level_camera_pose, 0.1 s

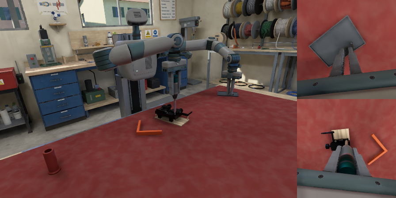R 121 291 871, -1 100 0, -83 0 -56, 34. L 599 455 1254, 0 100 0, 66 0 -75, 13. Base. Camera 481, -2 35 94, 100 7 0
R530573468499600500417500444034 L650614563500600500566500425013 B500500500

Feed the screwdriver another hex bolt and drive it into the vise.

R530574468499600500417500444000 L650616564500600500566500425013
